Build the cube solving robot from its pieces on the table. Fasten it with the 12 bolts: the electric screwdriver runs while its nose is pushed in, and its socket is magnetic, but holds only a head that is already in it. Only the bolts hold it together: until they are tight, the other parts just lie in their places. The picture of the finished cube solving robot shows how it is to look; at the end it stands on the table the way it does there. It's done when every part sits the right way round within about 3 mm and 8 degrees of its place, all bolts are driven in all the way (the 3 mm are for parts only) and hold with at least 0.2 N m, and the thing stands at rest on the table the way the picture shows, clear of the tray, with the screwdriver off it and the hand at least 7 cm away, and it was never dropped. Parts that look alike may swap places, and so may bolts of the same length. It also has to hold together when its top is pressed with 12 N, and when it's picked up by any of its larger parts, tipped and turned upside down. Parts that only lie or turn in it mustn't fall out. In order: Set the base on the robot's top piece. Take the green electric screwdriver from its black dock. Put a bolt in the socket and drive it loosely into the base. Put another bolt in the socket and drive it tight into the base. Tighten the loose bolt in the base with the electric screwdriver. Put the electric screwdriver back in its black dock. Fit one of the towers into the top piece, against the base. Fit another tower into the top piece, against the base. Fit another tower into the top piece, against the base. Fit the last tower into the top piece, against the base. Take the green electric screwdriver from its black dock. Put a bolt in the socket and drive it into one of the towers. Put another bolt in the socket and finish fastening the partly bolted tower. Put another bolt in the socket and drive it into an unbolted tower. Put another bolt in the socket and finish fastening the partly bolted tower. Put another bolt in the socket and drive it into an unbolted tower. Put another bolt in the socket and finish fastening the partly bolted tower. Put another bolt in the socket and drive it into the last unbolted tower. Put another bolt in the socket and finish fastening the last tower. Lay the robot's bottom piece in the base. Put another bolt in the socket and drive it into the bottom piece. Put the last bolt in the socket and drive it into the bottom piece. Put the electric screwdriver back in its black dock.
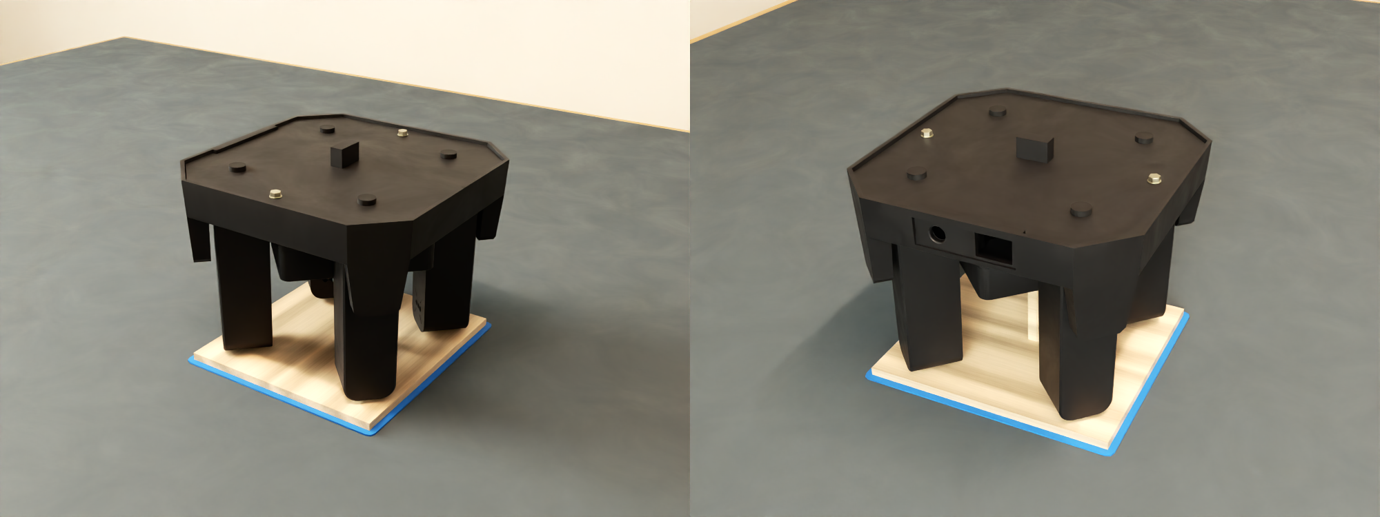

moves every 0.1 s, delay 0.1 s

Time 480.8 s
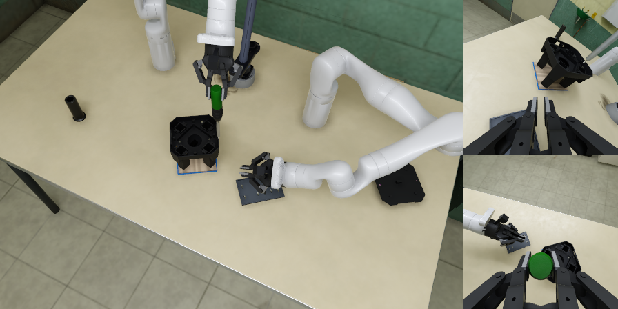C559 R491713435491585449402501519030e437634524 L514779407426557536503449586010e645709397

R486516537500505500500 L506507497511484477500
R491517528500503500500 L506508498510482477500
R494515517 L506508498509481477500
R498512508 L507507498508481477500
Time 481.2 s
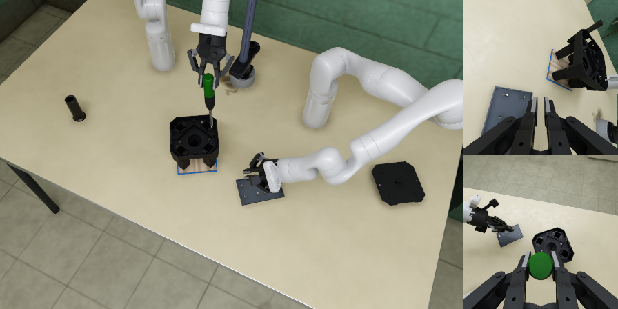C559 R486720447488585449403501525030e436632534 L517782406440575529463442572010e629681400

R499508503 L507506498506480478500
R501504501 L506507498505479479500
R500502500 L506508498504479480500
R501500500 L506507498503479482500
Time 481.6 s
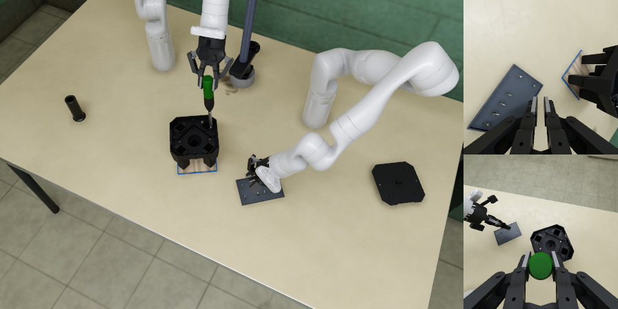C559 R486723448488585449403501525030e436632534 L519785405458588521427453550010e606661408

L505506498501480483500
L505506498500481484503
L504505499500481485500
L504505499499481486500
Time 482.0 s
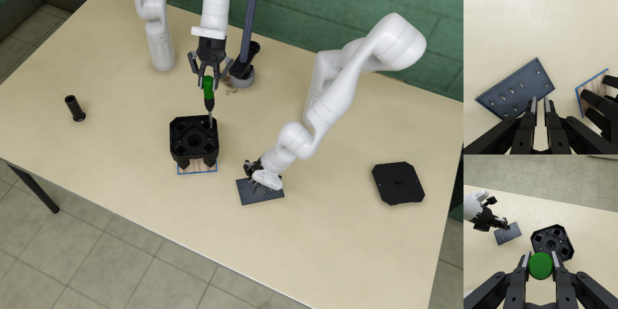C559 R486723448488585449403501525030e436632533 L522788404474596513407472524013e586650416

L503505499498482487495
L503505499497482488500
L503506498497483488500
L503508498497484489500
